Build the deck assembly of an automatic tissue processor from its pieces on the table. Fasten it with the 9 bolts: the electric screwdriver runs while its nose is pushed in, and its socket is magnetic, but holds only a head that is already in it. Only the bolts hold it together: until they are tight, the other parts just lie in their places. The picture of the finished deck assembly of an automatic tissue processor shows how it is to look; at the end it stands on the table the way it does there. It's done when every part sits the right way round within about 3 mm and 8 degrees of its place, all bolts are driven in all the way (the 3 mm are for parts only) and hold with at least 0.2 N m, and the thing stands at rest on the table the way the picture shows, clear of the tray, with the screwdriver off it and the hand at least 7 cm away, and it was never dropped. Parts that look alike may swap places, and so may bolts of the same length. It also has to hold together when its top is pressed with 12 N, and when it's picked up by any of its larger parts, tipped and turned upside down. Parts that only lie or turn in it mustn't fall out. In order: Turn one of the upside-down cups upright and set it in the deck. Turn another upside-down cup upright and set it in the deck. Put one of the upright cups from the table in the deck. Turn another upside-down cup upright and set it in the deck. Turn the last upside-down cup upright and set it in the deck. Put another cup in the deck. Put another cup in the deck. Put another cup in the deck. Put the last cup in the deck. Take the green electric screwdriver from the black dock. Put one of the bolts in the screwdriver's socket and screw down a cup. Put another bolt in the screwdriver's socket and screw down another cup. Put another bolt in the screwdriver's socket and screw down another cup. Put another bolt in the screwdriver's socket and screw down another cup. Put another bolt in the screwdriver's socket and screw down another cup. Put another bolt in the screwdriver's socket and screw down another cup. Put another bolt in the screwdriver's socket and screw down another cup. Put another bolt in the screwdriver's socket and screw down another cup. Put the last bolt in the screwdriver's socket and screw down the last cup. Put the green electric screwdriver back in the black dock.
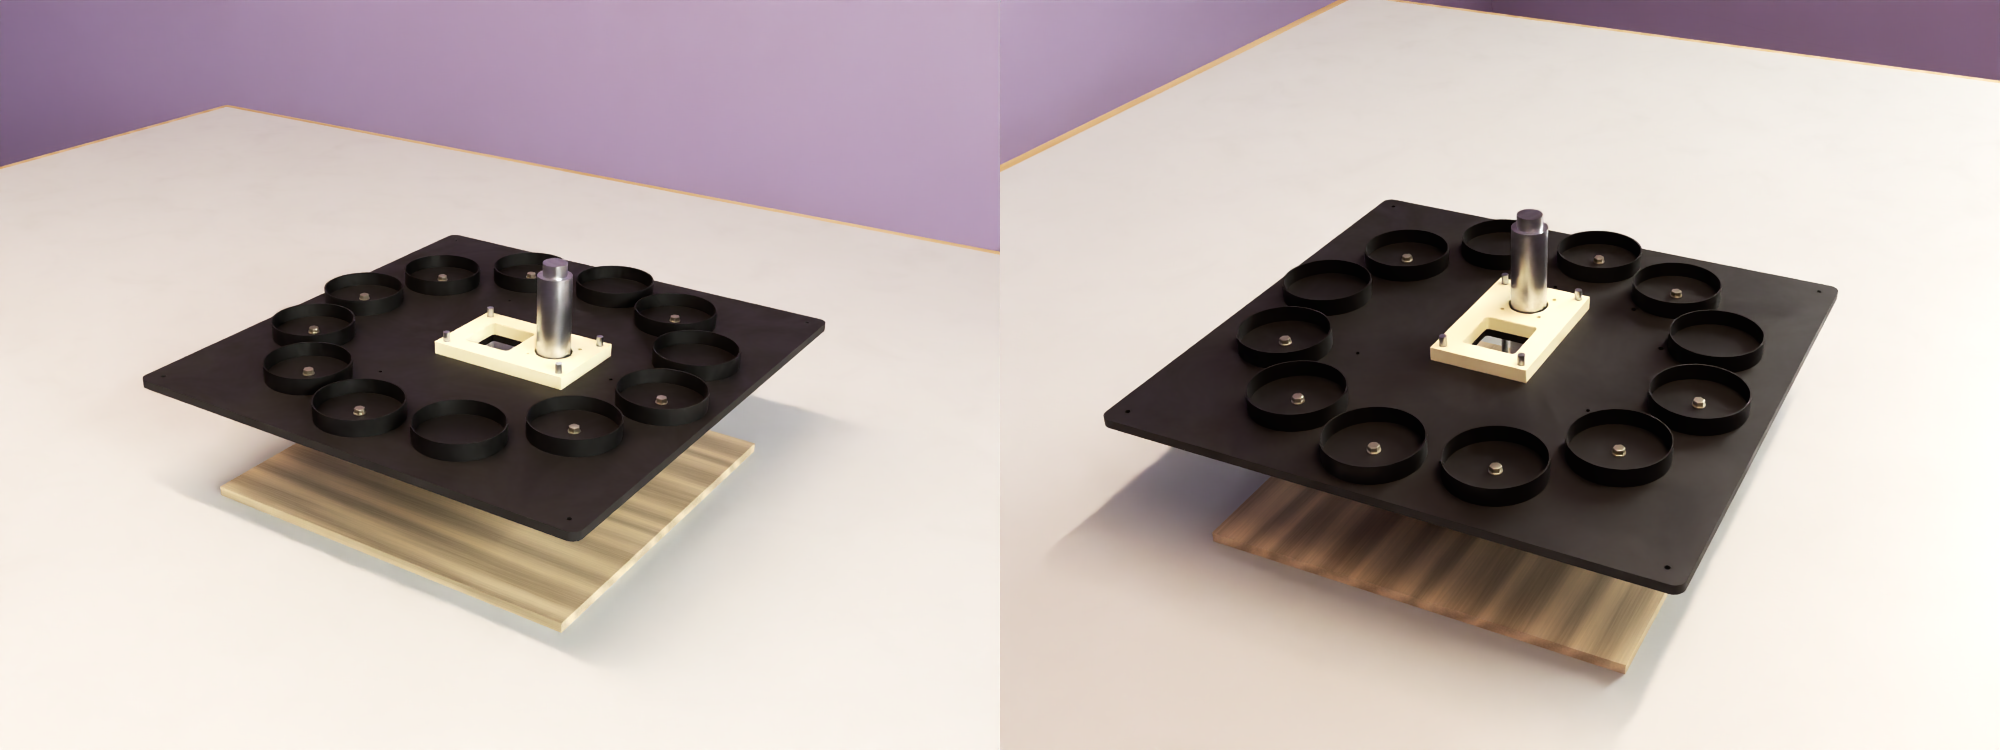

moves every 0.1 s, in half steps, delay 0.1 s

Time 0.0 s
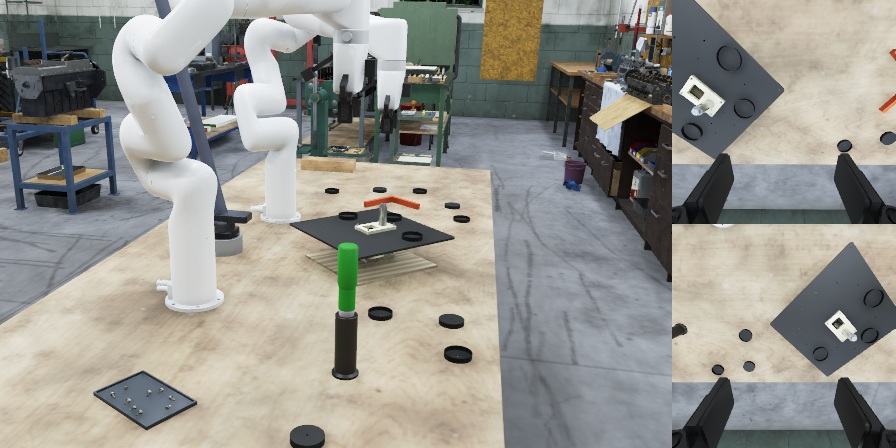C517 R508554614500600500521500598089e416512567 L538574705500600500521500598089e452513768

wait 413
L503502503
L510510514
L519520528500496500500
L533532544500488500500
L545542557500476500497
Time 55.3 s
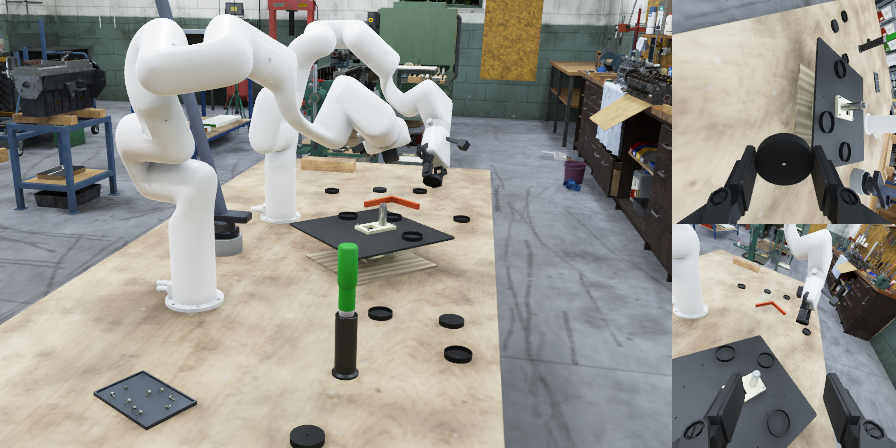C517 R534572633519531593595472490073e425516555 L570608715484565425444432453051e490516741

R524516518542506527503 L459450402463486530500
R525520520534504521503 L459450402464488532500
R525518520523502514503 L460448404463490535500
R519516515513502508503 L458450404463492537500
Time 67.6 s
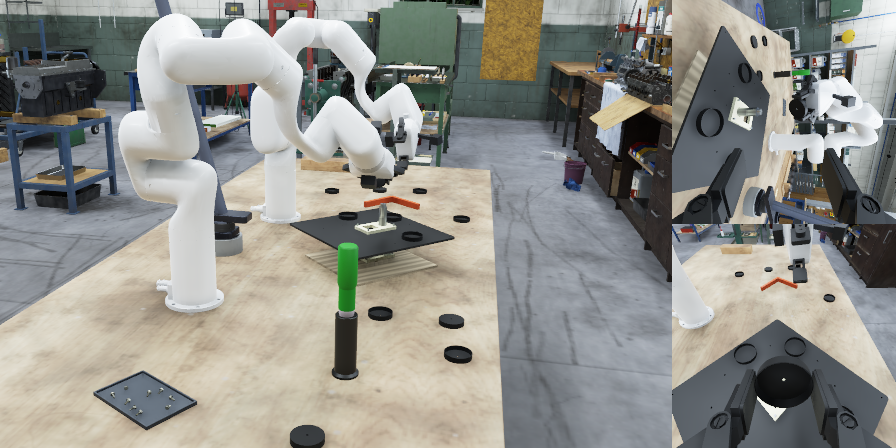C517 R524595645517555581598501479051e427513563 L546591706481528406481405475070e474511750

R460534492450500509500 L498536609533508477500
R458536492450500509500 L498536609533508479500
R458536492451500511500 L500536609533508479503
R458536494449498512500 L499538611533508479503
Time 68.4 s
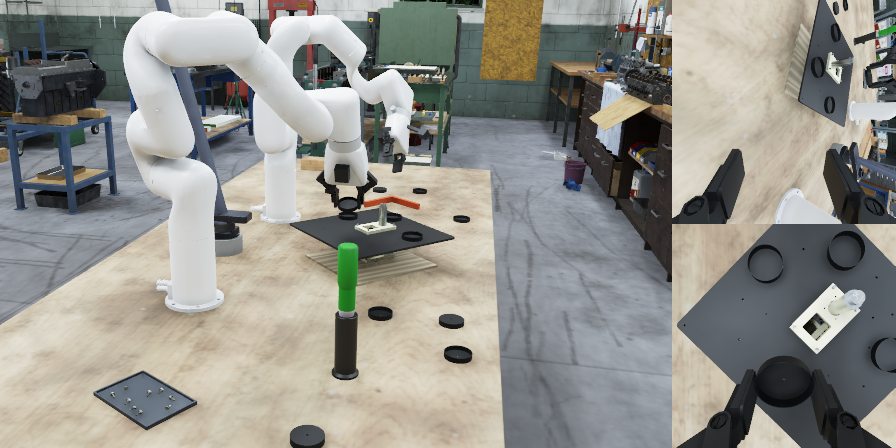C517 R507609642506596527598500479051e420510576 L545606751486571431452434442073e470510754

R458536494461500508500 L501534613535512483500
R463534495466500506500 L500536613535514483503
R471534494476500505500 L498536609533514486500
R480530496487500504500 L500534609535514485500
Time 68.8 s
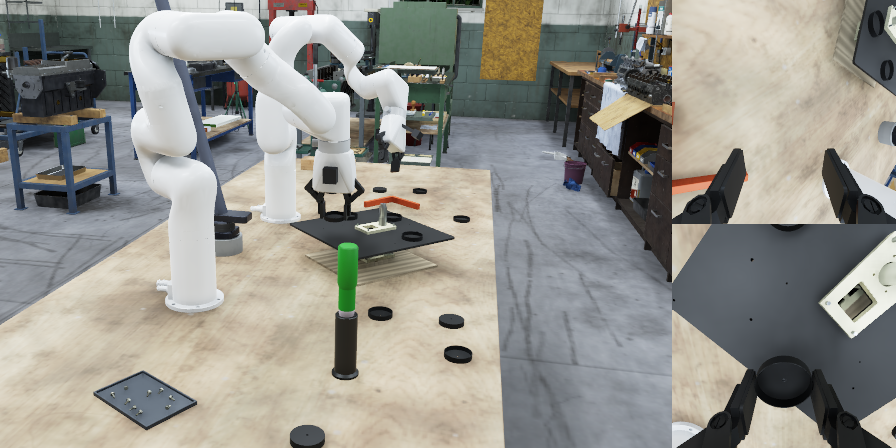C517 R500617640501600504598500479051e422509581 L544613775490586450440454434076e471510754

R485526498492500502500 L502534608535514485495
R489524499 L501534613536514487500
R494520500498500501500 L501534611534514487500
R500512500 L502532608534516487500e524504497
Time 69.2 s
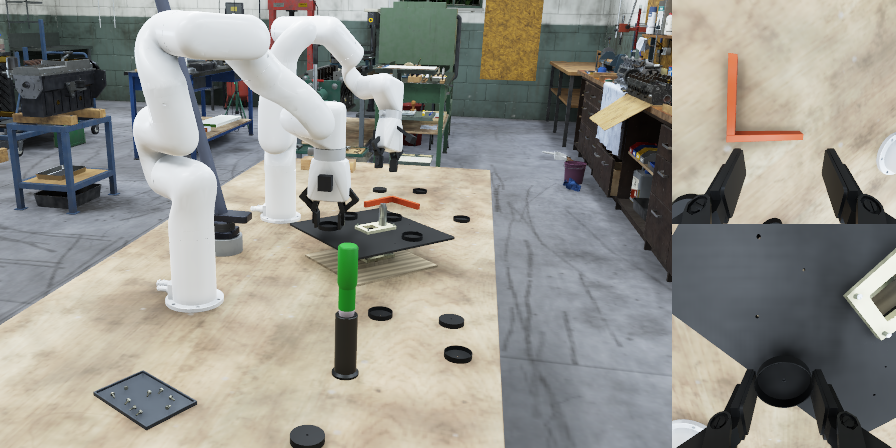C517 R498621640500600500598500479051e424509583 L544619794493595469432473432071e474511755

L499532611534514489500
R500502500 L502534606533514492500
L499538611527510494500
L502540608521510493500
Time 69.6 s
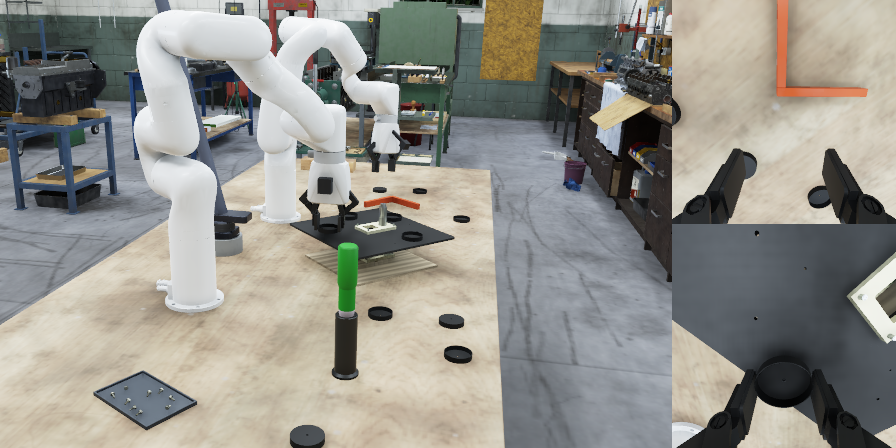C517 R498623640500600500598500479051e425509584 L544627819498600492424493436071e484513755

L503538597515506495500
L500536582511504496500
L501538563
L500536540
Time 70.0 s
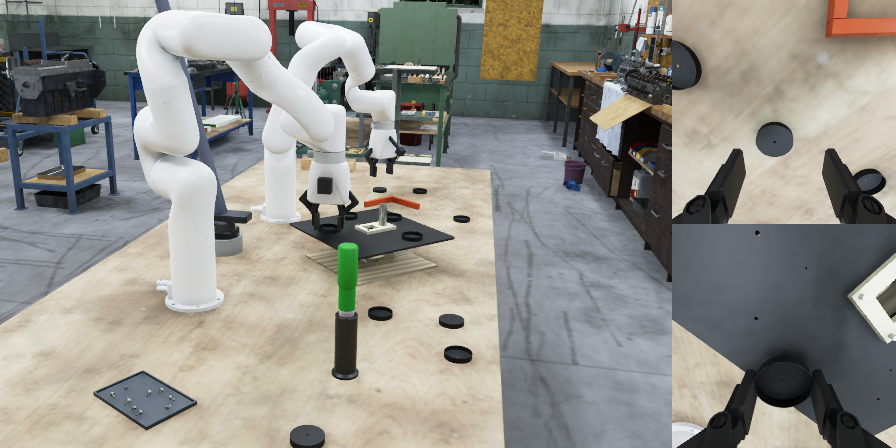C517 R498623640500600500598500479051e425509584 L543634835499600499421499438071e494518758

L502530518e528518508
L500522506
hold
L498504501
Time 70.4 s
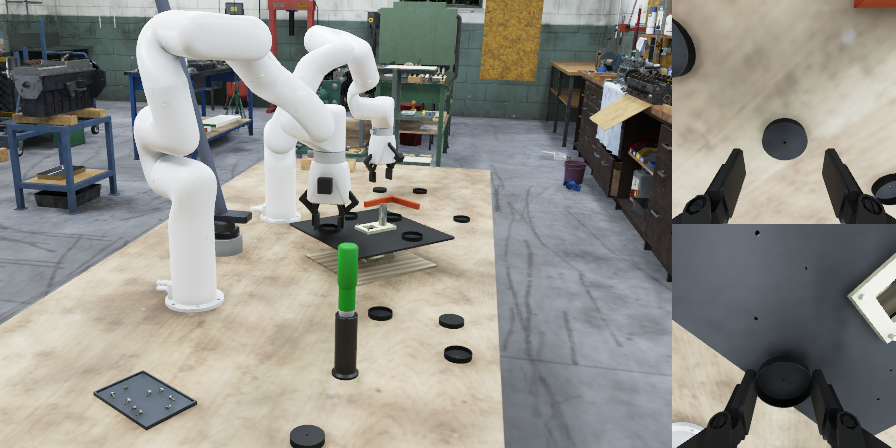C517 R498623640500600500598500479051e425509584 L544639839500600500421500438071e500522760

hold
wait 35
L500502500500500500503
R500504500 L500510500500500500503
R500506500 L498518501500500500495
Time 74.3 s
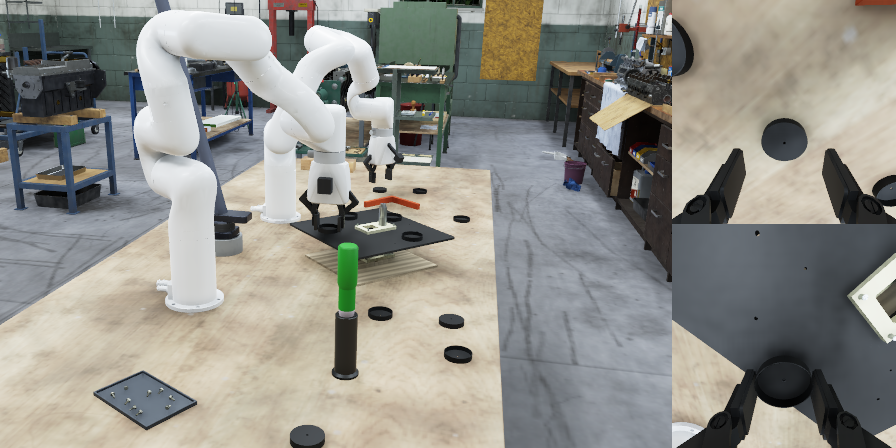C517 R498623640500600500598500479051e425509584 L543639839500600500421500438071e500522761

R500512500 L500524500
R502512499 L500524500500500500490
R500512500 L499524498
R502508499 L498522501
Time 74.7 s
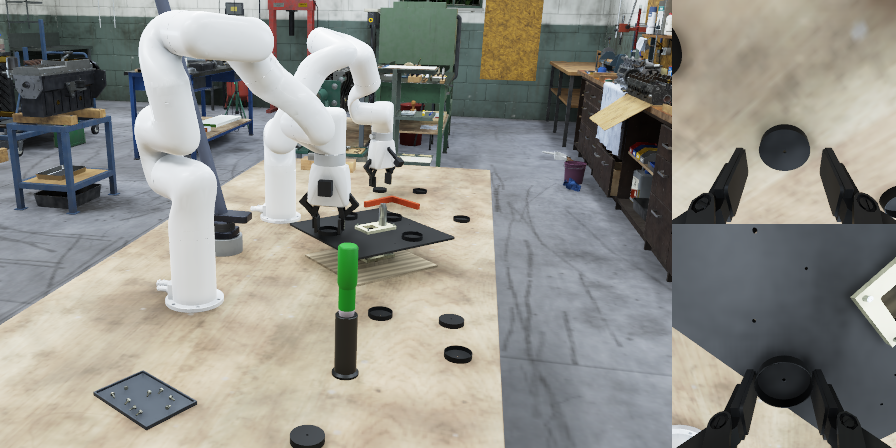C517 R498625640500600500598500479051e426509585 L543644839500600500421500438064e503525762

R500506500 L500516500
L498512501
hold
hold
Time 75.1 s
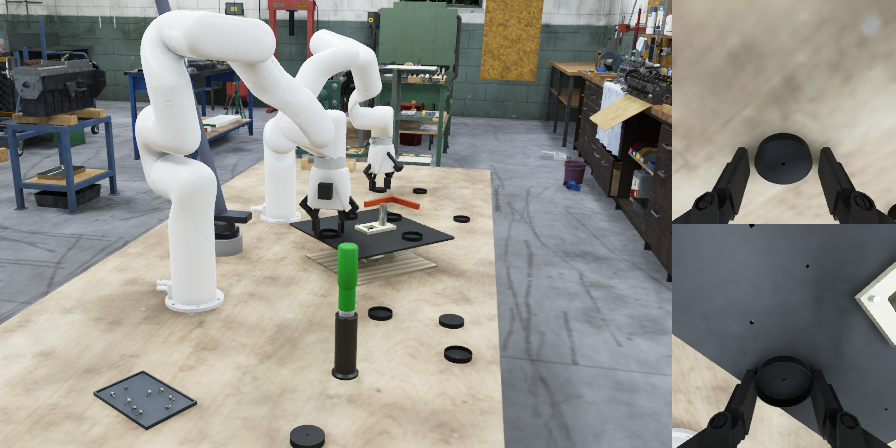C517 R498626640500600500598500479051e426509586 L543647839500600500421500438064e504526763

R500500500
L502500499502500499460
L502500499502500499460
L500500500500500500460
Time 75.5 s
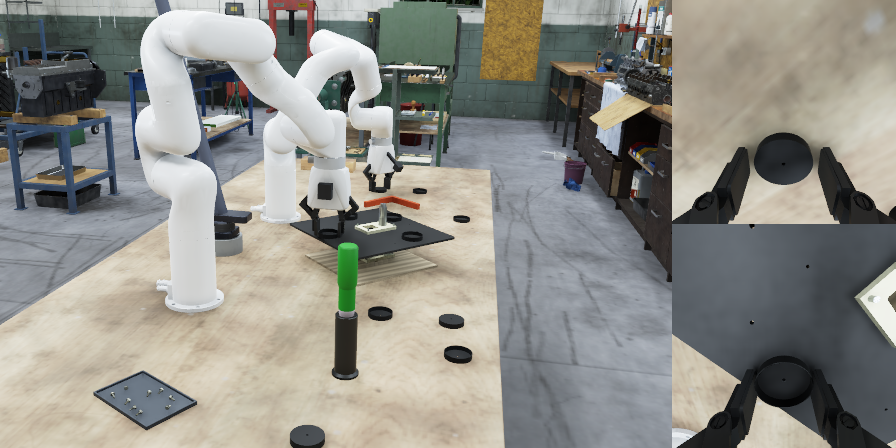C517 R498626640500600500598500479051e426509586 L543648839500600501421501438060e504525762

L500500500500500500460
L500500500500500500460
L499500498500500500490
L500500500500500500490
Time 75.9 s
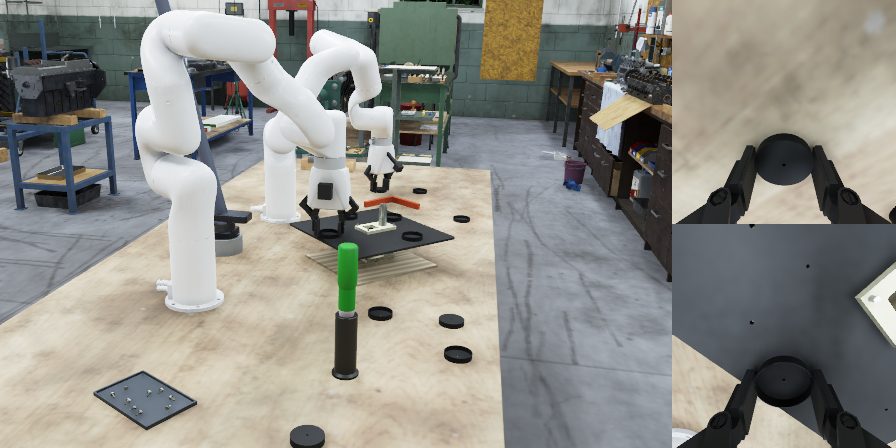C517 R498626640500600500598500479051e426509586 L543648839500600501421501438051e504525763

L500500500500500500490
hold
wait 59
R500500500500500500514
R500500500500500500506
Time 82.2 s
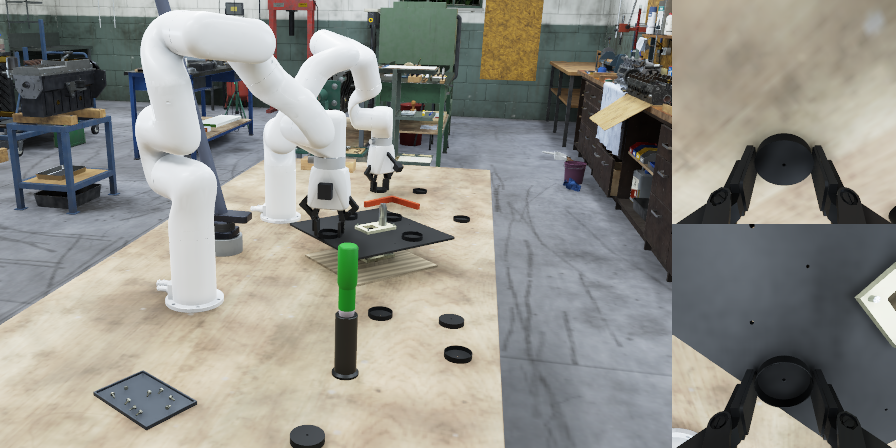C517 R498626640500600500598500479051e426509586 L543648839500600501421501438051e504525762

hold
hold
hold
hold
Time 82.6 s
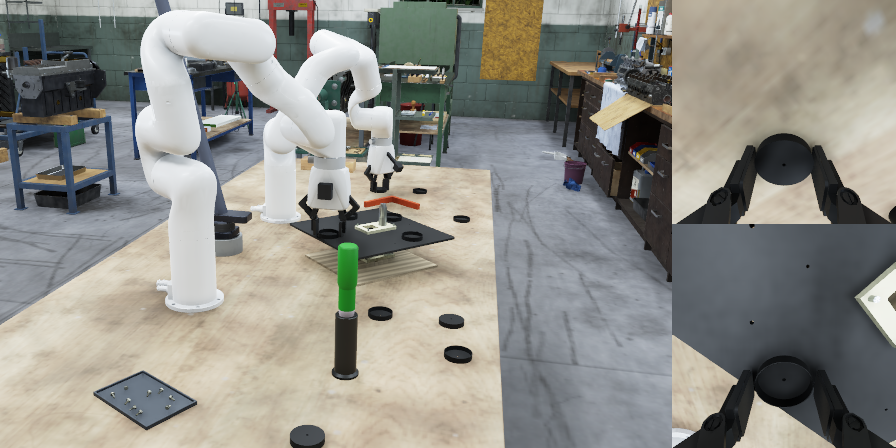C517 R498626640500600500598500479057e426509586 L543648839500600501421501438051e504525762

R500498500 L500498500
R500488500 L499488498
R502474499 L500474492
R513454500506506498500 L502462466498500501500
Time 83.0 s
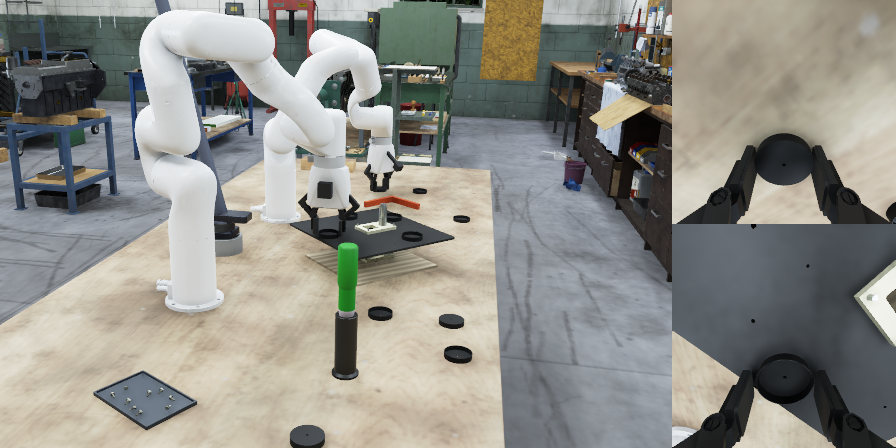C517 R498624640500600500598500479057e425509584 L543645838500600501421501438051e502524762

R525440499512516498503 L503460434496502501500
R535440499523532499500 L503458409492502502500
R538452501534546500505 L500458398489502504500
R536464501540552502500 L498460394482504503500
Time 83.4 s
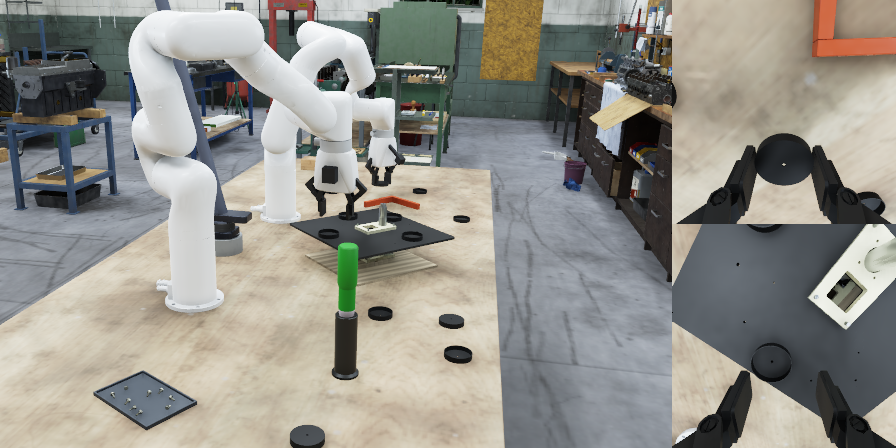C517 R504612640503599515591503460062e420510579 L543637822500600496421497439051e490516755

R535466499543554503500 L499462389476506505500
R534468500544554507500 L499462387471506507500
R532472501545552511503e495506470 L501462389468508506500
R532472501547550517500 L500464387466508506500
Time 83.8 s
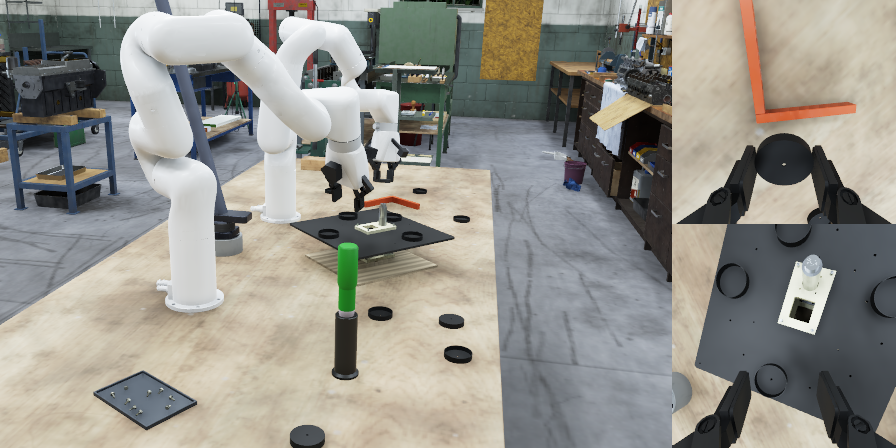C517 R511606640509590542569525432066e417511574 L543629799496598479418484444051e477512754

R532470503548546519500 L502464391464508505500
R534470502549544523500 L504464390464506505500
R536468501550544526504 L505462389464506505500
R534470502549540529500 L505464389464508505500
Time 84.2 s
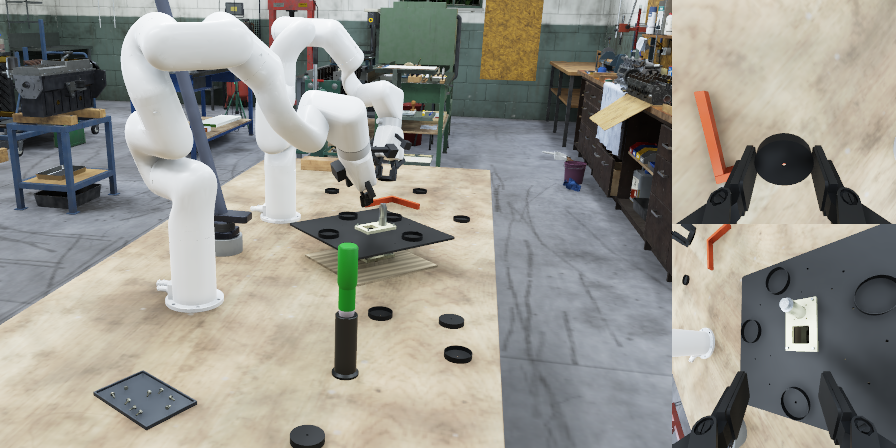C517 R517600640513576564544554428067e419511571 L543623779492591459417471452051e473511754

R535470499549538531500 L504462390463508503500
R533472498550534533500 L502460393463506503500
R535468498551530536503 L501460389463506503500
R534468500552526540500 L500458385463506503500
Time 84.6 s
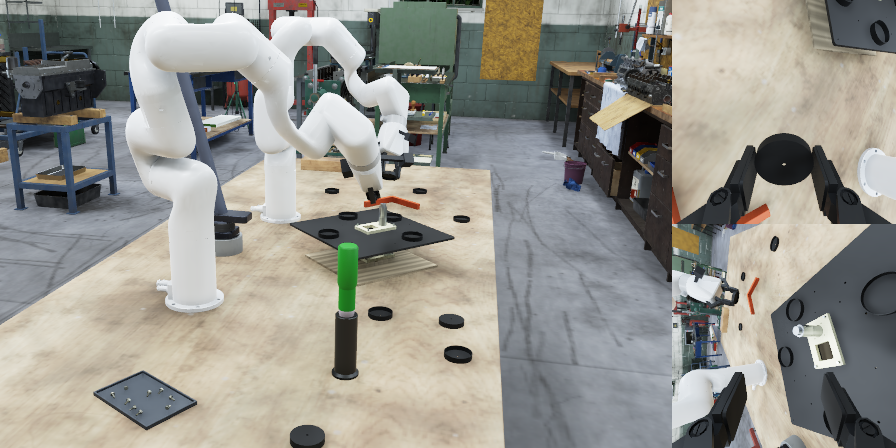C517 R524594640518554583510582444071e423511571 L544615757487578439416459465051e471510753

R535464499552524540500 L500458385463506501500
R534468500552520540500 L502456386465504501500
R535466498553516542500 L504456384463504501500
R533468498548510540500 L505458388465504501500
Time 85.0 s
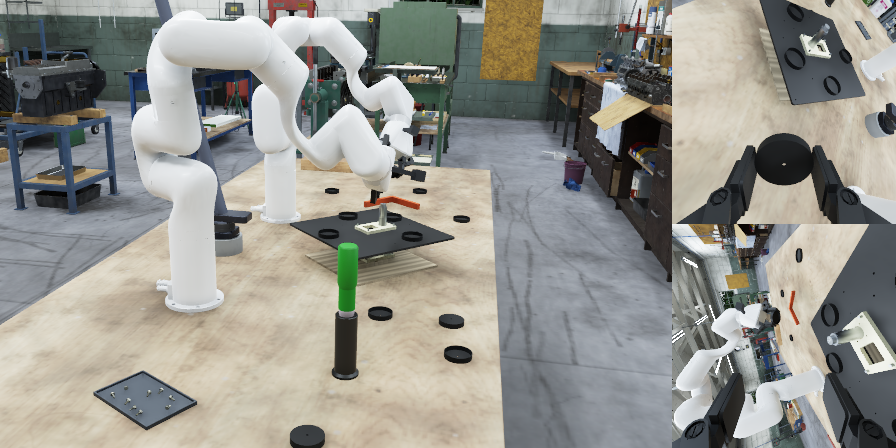C517 R532587640521523595473595483072e433510580 L544605731483559421415451481051e470510752

R535468498542506535500 L502462391463504501500
R533472498534502529500 L502464391465502501500
R535472498528500523500 L501462389463502501500
R527476498517500514500 L501460389464502499500
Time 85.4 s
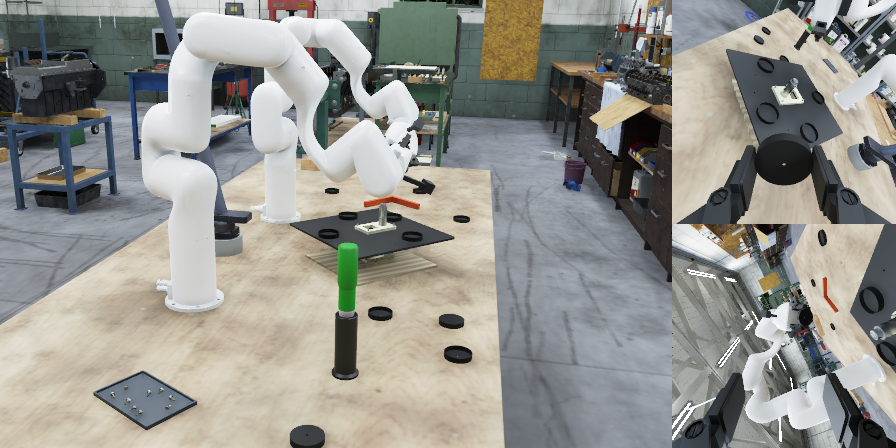C517 R538581640521505598455589505072e441511589 L544599711481541411415447494051e472510751

R517486501508500506500 L499458389464502499500
R509492501 L501456389465500501500
L504458390466498500500
L504460392471498501500
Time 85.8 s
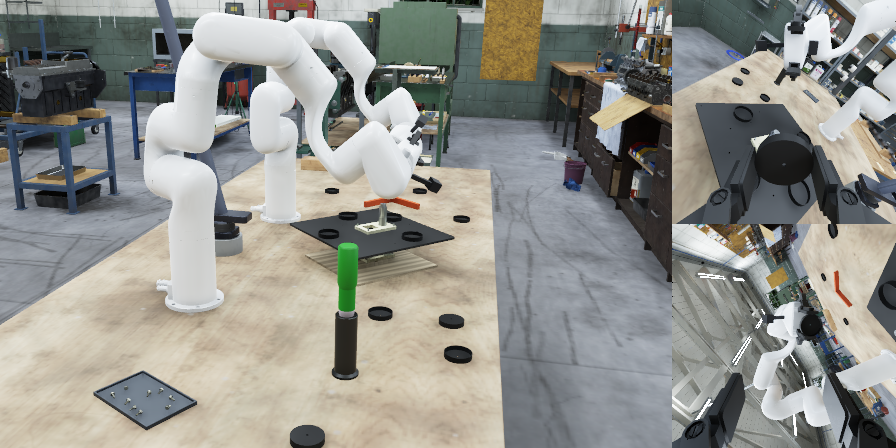C517 R542578640521500598451587510072e446512593 L544589686479516403415448510051e476511746

L503464394475498499500
L504468398481500500500
L503472409487498500500
L505474427492498500500
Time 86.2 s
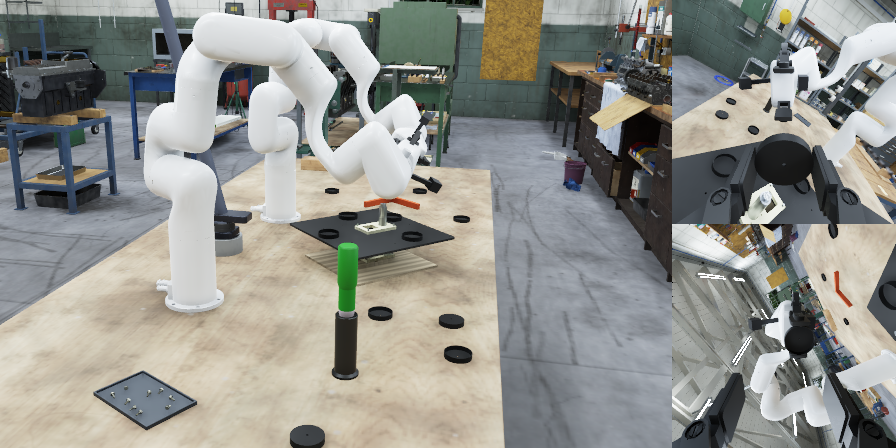C517 R542578640521500598451587510072e446512593 L545582665478502402415450517051e478512742

L503480441
L503484455497498499500
L499488469
L499494484
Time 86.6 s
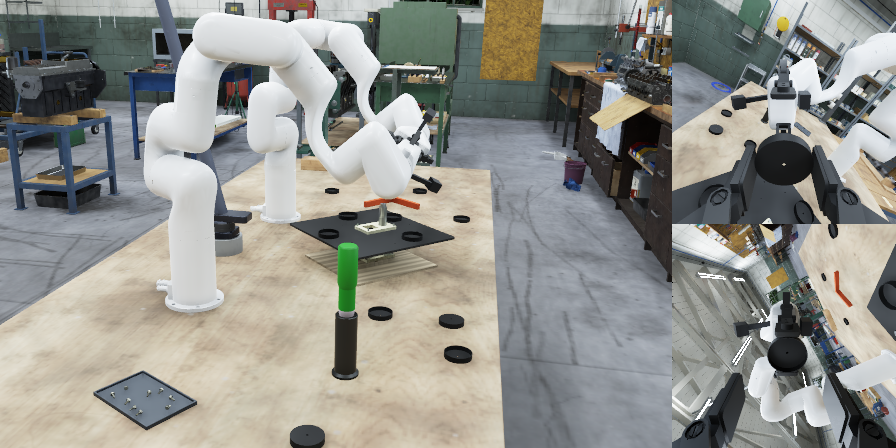C517 R542578640521500598451587510072e446512593 L545578655479500402415450518051e478512740

hold
hold
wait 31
R501500504500500500503
R501500510
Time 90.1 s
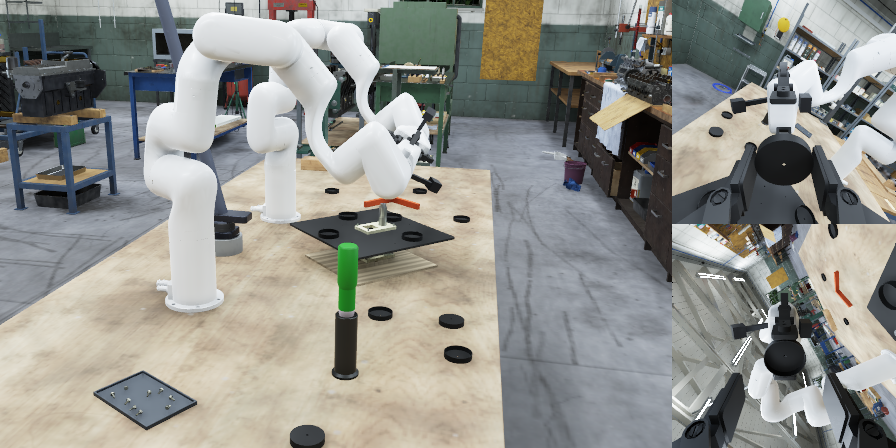C517 R542578640521500598451587510072e446512593 L545578655479500402415450518051e478512740

R503502522500500500492
R507502536
R507502544
R506498540
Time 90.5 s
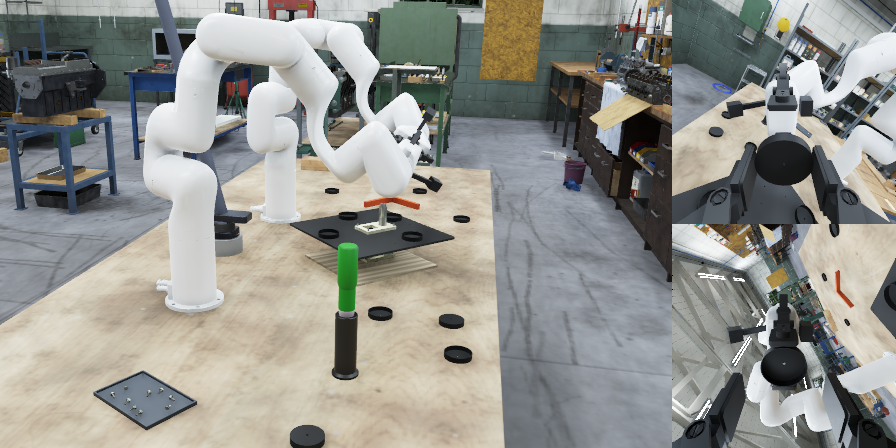C517 R543578646521500598451587510063e446513594 L545578655479500402415450518051e478512740

R504498528
R502500520
R504502513
hold
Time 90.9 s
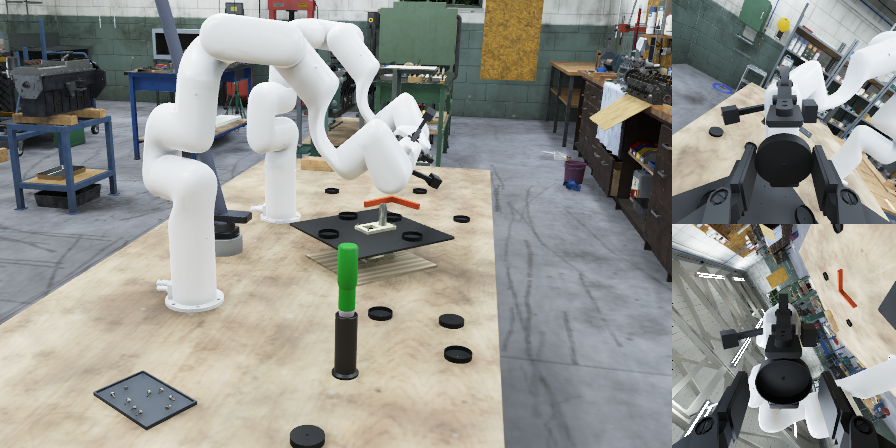C517 R544578651521500598451587510064e446513596 L545578655479500402415450518051e478512740

hold
hold
R500500500500500500460
R500500500500500500460
R500500500500500500460
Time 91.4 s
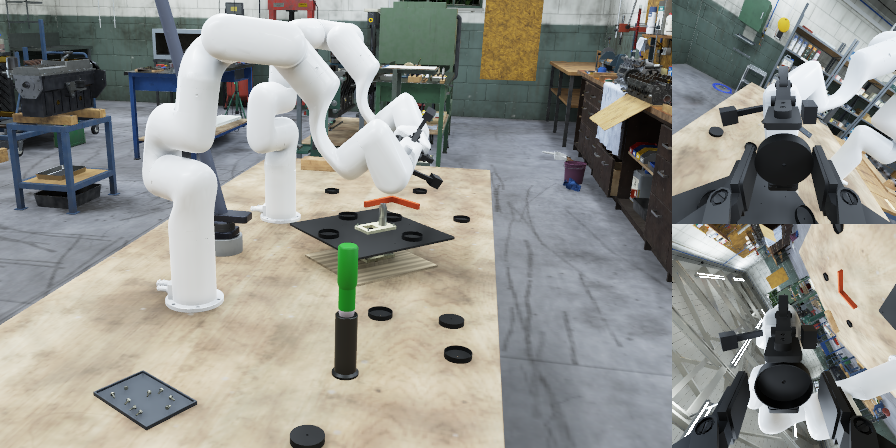C517 R544578651521500598451587510058e447513596 L545578655479500402415450518051e478512740

R500500500500500500460
R498500501500500500490
R498500501500500500490
R500500500500500500490
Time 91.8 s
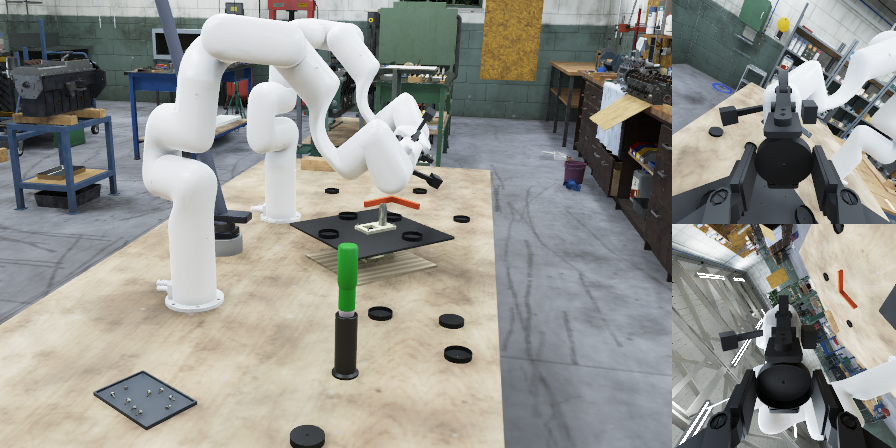C517 R544578651521500598451587510051e446513596 L544578655479500402415450518051e478512740

R500500500
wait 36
L500500500500500500515
hold
hold
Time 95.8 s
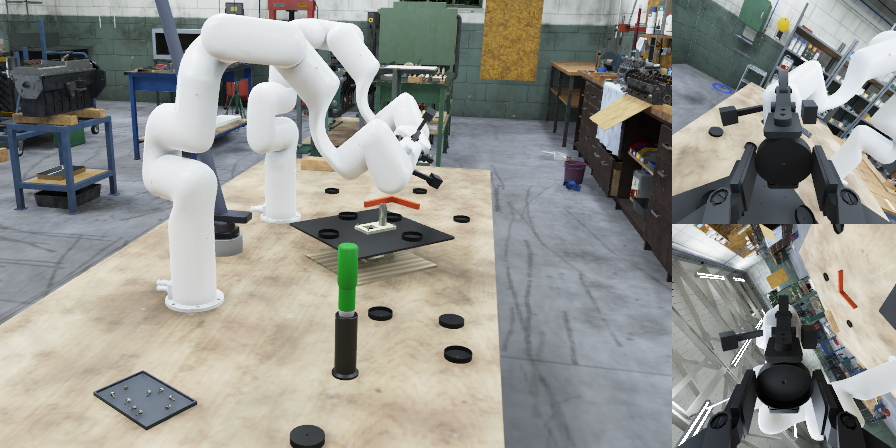C517 R544578651521500598451587510051e446513596 L545578655479500402415450518054e478512740

hold
hold
hold
R499500496 L502500506
R497504490 L504500520
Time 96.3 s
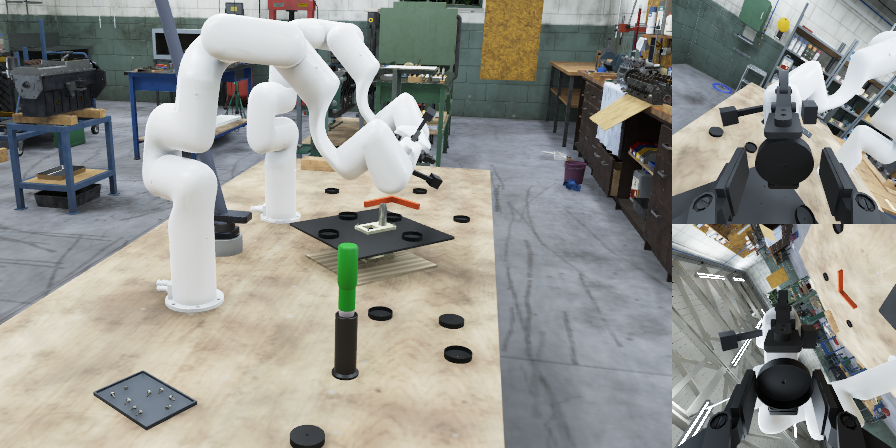C517 R544578651521500598451587510051e446513596 L545578655479500402415450518066e478512740

R496512480496500499500e501500504 L512504540
R495524476484500497500 L523510562502500499500
R494534475473498494500 L534522577508500500500
R495540476464498490500 L544534589518500497500e524508497
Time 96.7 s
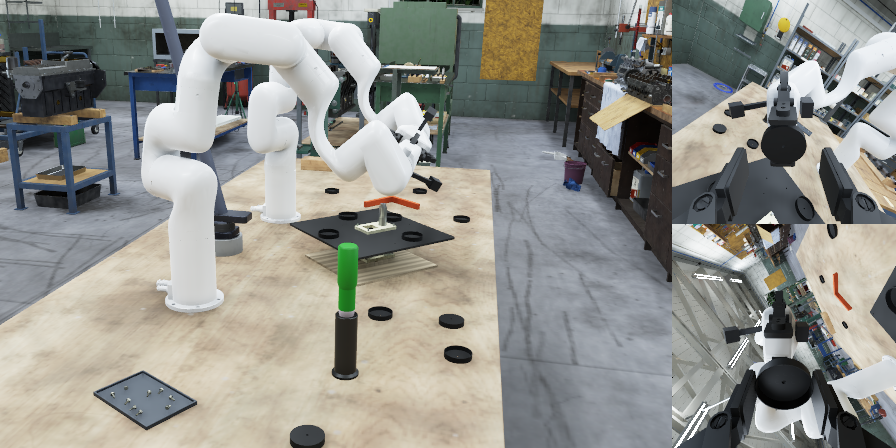C517 R543582647521506598453588505051e445512595 L548579664480501402415450517066e480512742

R495540476457496490500 L549548590530502495504
R492540480448494489500 L555554590541502491500
R493538479446492487500 L556558585549500489500
R495538483444490488500 L556560585553500488500
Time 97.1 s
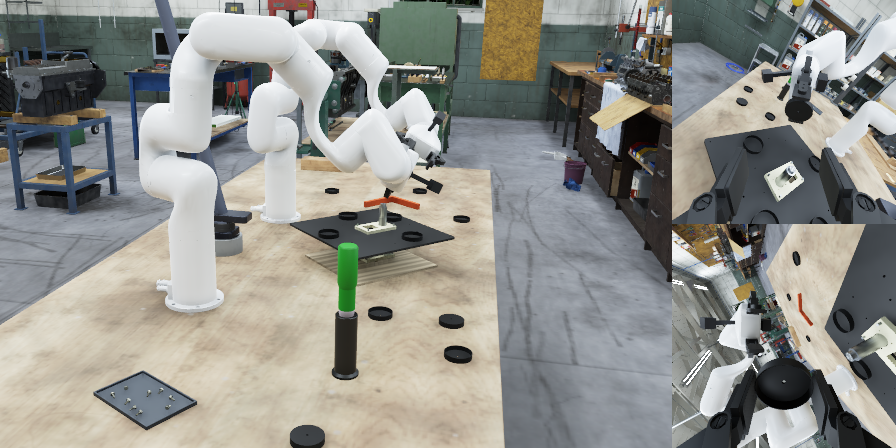C517 R541590643520534592460588476051e440511589 L558589682480524405413452506071e484513741

R497538482445488490500 L556564585557500489500
R496538480445486492500 L554562586557500489500
R495538478445484492500 L554560586557500487500
R494538481446482494500 L554560588557500487500
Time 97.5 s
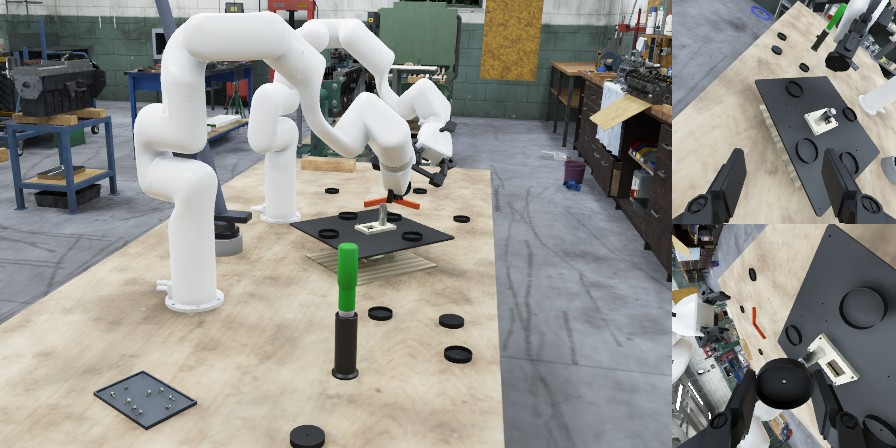C517 R540598638515565574469574441051e437510586 L569602700484559421409460489070e486514740

R496538480448482495500 L556558587557500489504
R494540481447480498500 L559558589559500488500
R493540479448480500500 L560558584557500489500
R492536481448478500500 L558558587557500487500e531520465
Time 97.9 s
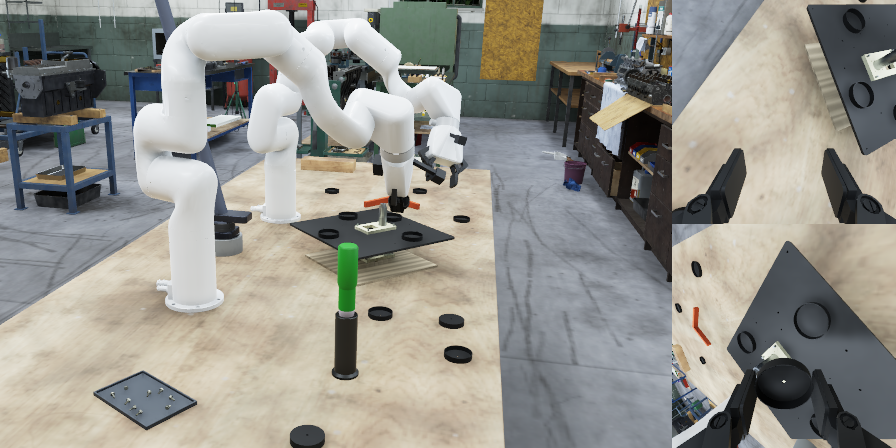C517 R539606634510587547482548414051e438510590 L581614718490586450406475476075e492517737

R492536480451478503500 L558556587555500487500
R492538481453478504500 L560556586555502487500
R495536483460482506500 L557556583547500490500
R495536483468484506500 L550556573536500493500
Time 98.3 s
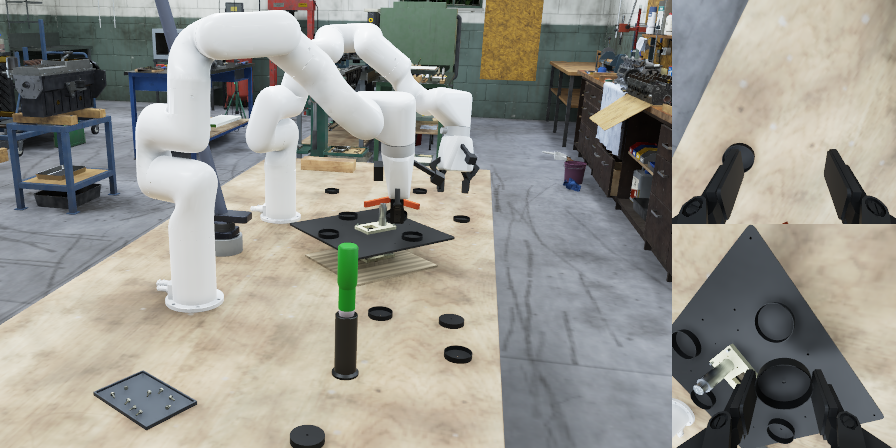C517 R538613630504598517495517402051e442512597 L593625736497599485405493470074e499523729

R496534487476488503500e513512542 L543554564524500495503
R497534490482492503500 L531548545513500496500
R498530494488494502500 L522544529
R501524496 L510534512
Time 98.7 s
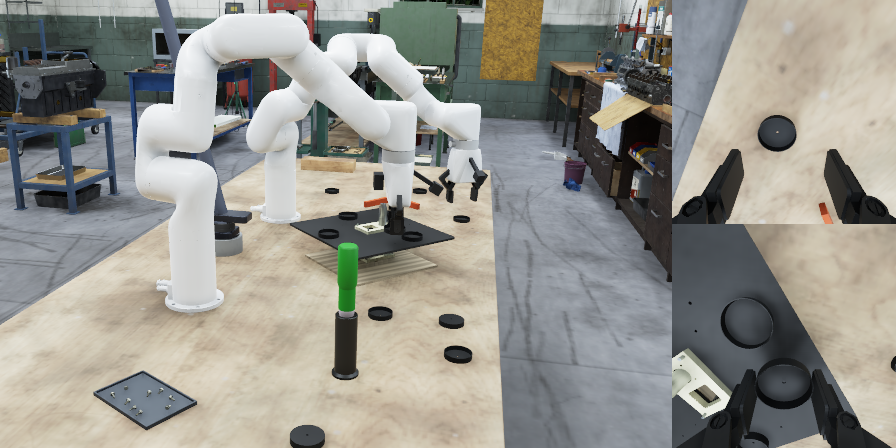C517 R537620628500600501503501400051e444514605 L601636748500600500405500469077e507530727

R499516498 L503524503500500500494
R500508500 L497514499500500500500
hold
hold
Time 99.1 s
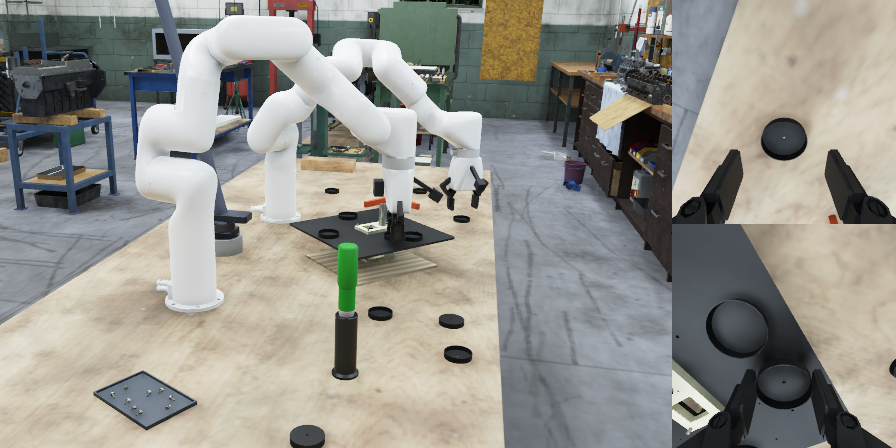C517 R538623627500600500504500400051e445514606 L601640749500600500405500469071e509532727

hold
hold
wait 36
L500500500500500500503
R500502500 L500506500500500500503
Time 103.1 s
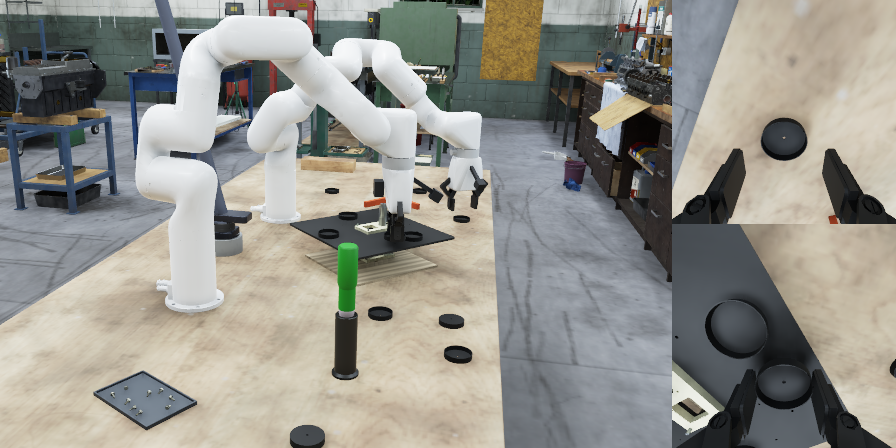C517 R538623627500600500504500400051e445514606 L601640749500600500405500469071e509532727

R500506500 L500514500500500500495
R500510500 L500524500
R503512501 L500526500500500500490
R503510501 L500524500e508512491
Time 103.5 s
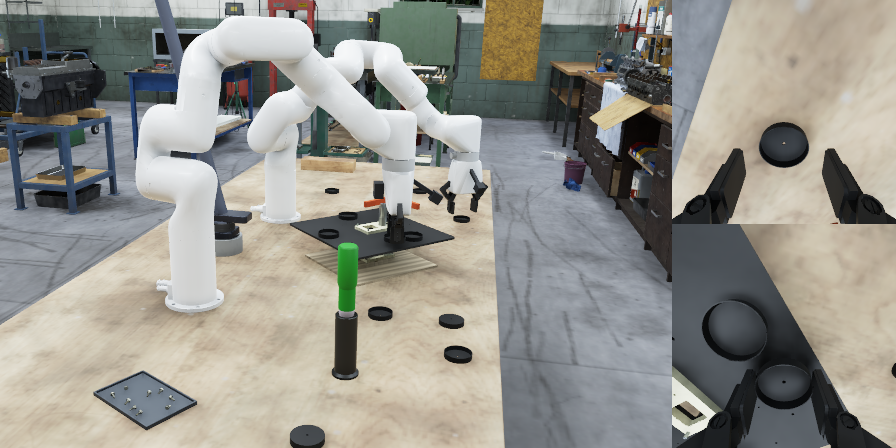C517 R538625627500600500504500400051e446515607 L602644749500600500405500469063e510533727

R502510499 L500522500
R500506500 L500518500
R498506501 L501512502
R501502502 L500508500
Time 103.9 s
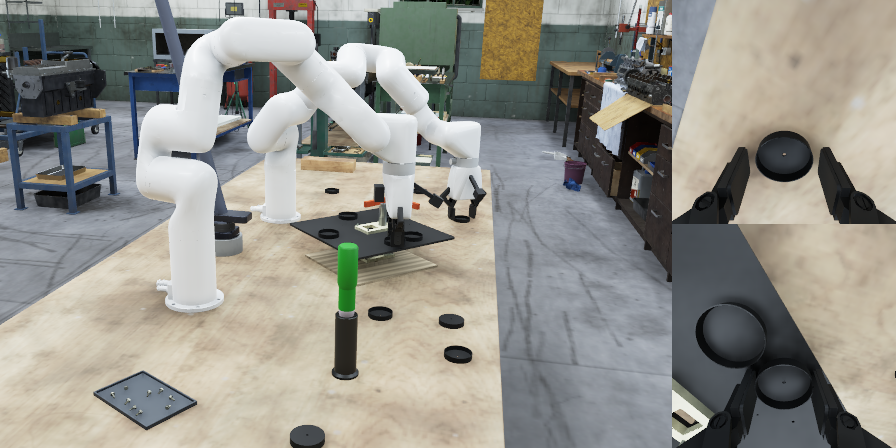C517 R538626628500600500504500400051e446515608 L602647749500600500405500469064e512535726

L499504498
hold
L500498500500500500460
L500500500500500500460
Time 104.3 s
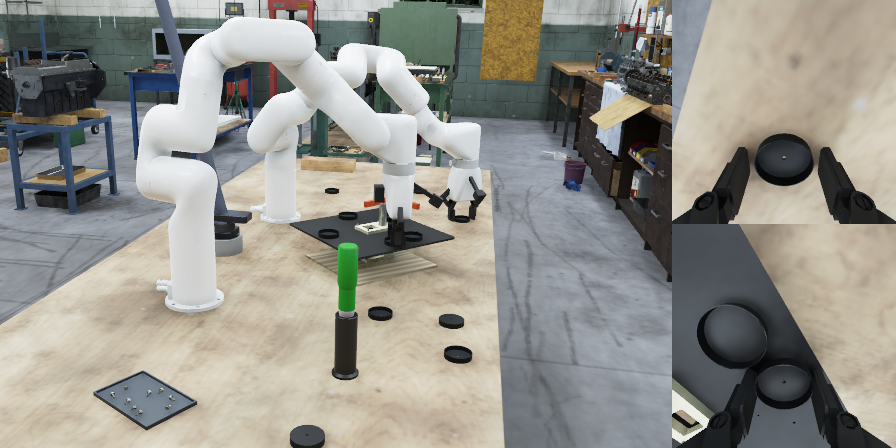C517 R538626628500600500504500400051e446515608 L602648749500600500405500469064e512535726

L500500500500500500460
L500500500500500500460
L500500500500500500490
L500500500500500500490
